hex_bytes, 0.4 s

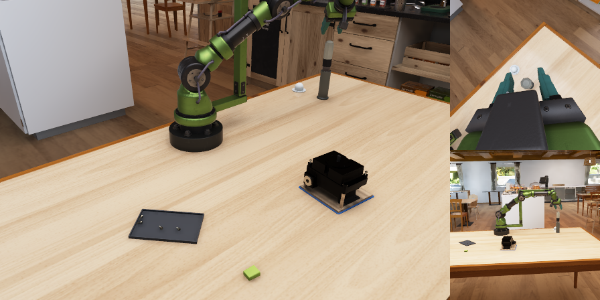R 399 284 1465, -5 75 66, 100 -2 9, 52. Camera 553, 0 48 88, 100 0 0

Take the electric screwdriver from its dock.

8107F284581281083D728
